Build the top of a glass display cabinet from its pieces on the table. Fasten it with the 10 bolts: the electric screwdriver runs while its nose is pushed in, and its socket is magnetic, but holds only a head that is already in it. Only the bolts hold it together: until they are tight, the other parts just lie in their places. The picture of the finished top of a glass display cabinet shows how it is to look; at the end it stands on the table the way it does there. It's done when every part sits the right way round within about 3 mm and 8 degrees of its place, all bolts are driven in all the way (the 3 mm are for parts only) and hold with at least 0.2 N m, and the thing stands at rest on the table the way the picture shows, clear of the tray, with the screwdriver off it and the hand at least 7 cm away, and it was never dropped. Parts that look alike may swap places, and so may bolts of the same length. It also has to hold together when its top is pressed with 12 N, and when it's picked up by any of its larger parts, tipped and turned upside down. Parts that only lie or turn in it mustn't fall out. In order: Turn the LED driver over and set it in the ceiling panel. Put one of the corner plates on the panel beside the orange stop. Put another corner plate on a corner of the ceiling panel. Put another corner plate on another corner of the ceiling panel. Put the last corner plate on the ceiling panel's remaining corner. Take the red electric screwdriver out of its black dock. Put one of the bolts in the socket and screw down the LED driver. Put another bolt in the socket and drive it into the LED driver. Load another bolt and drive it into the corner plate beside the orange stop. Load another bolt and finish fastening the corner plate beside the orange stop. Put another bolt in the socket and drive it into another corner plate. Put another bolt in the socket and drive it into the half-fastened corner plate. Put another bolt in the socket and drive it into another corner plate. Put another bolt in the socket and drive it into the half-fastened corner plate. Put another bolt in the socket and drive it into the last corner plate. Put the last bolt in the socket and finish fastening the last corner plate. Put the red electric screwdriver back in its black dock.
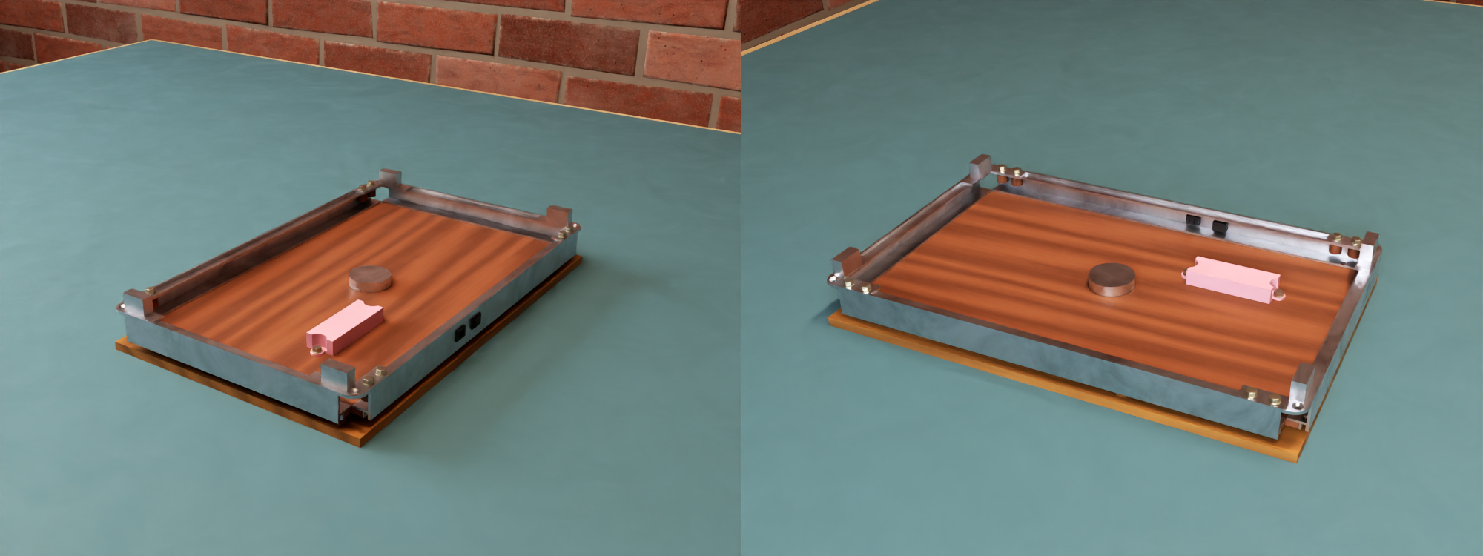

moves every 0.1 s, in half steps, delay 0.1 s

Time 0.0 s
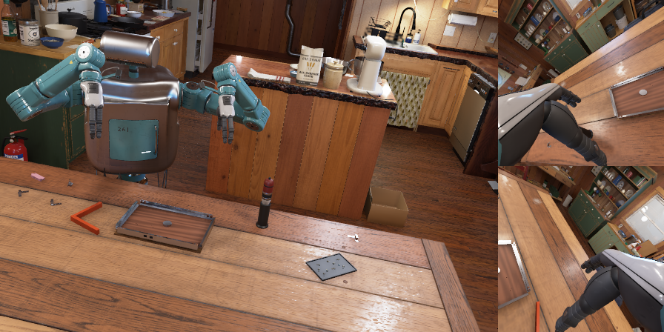C526 R399635565500600500529500404096t515488623i521606624m504606625e335631589 L496648614501600501471500596096t515512623i521394624m504394625e529650673

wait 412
B500504497
B501513489
B502525479
B503536470
B505545462
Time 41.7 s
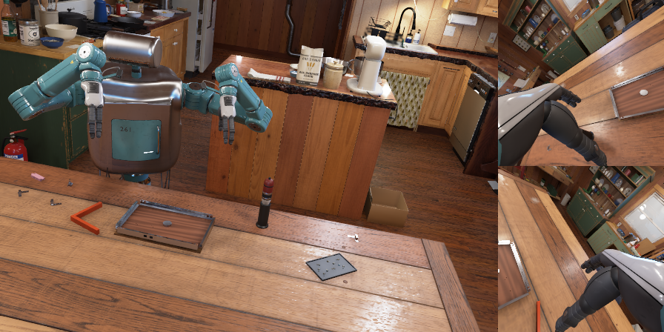C526 R400635566500600500525500403096t515488623i521606624m504606625e338631595 L499648611501600501475499597096t515512623i521394624m504394625e536650667

B506553455
B506559451
B507562448
B507563446
B507562447
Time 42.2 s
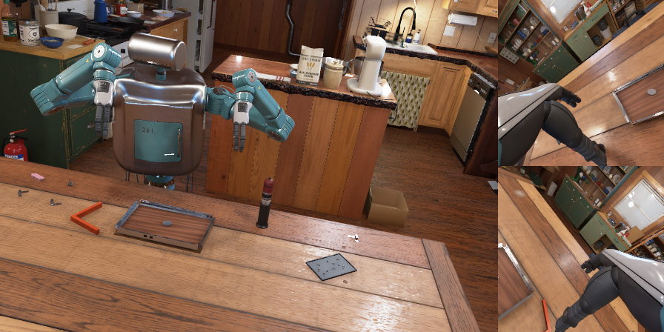C526 R406635571500600499509499400096t515488623i521606624m504606625e347631608 L511648599501600501491499600096t515512623i521394624m504394625e554650650

B507559450
B506554454
B505547459
B504538467
B503528476
